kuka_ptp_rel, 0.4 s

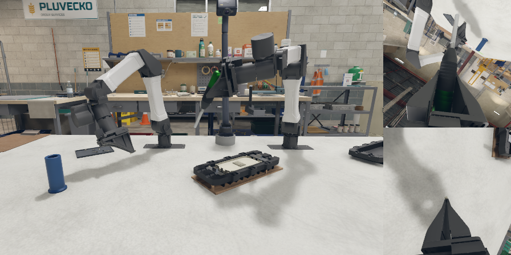R joints -41 11 115 64 62 0, 282 -388 57, 20 44 -87, 64 62 46, 2. L joints 37 17 83 15 25 -2, 338 -101 271, -24 -96 -18, 92 -16 -35, 35. Camera 1019 -143 312, -97 -3 -22, -3 100 0

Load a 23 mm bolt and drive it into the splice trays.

R: PTP_REL {A1 8.81, A2 -3.93, A3 7.28, A4 0.25, A5 -9.87, A6 28.07}
R: GRIP(0.4)
L: GRIP(25.2)
